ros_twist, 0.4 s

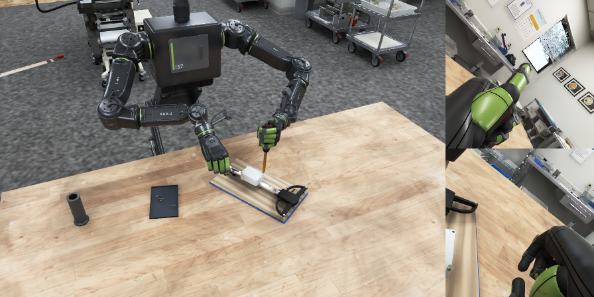R 578 -45 92, 29 5 -96, 95 5 29, 2, tips 18 34 106, 18 60 108, 7 44 74, -10 40 66, -21 39 59. L 588 46 253, -1 -100 10, -99 0 -11, 0, tips 66 -94 79, 21 -39 75, 5 -32 66, -11 -31 65, -29 -44 75. Base. Camera 1402 -387 907, -73 30 -62, 38 93 1

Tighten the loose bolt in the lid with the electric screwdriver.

right_twist: {linear: {x: 0.000, y: 0.000, z: 0.000}, angular: {x: 0.00, y: 0.00, z: 0.00}}
right_gripper: {position: 0.001}
right_thumb: {thumb_x: 0.000, thumb_y: 0.000, thumb_z: 0.000}
right_index: {index_x: 0.000, index_y: 0.000, index_z: 0.000}
right_middle: {middle_x: 0.000, middle_y: 0.000, middle_z: 0.000}
right_ring: {ring_x: 0.000, ring_y: 0.000, ring_z: 0.000}
right_little: {little_x: 0.000, little_y: 0.000, little_z: 0.000}
left_twist: {linear: {x: 0.000, y: -0.001, z: -0.003}, angular: {x: 0.00, y: 0.00, z: 0.00}}
left_gripper: {position: 0.000}
left_thumb: {thumb_x: 0.000, thumb_y: 0.000, thumb_z: 0.000}
left_index: {index_x: 0.000, index_y: 0.000, index_z: 0.000}
left_middle: {middle_x: 0.000, middle_y: 0.000, middle_z: 0.000}
left_ring: {ring_x: 0.000, ring_y: 0.000, ring_z: 0.000}
left_little: {little_x: 0.000, little_y: 0.000, little_z: 0.000}
cmd_vel: {linear: {x: 0.000, y: 0.000}, angular: {z: 0.000}}
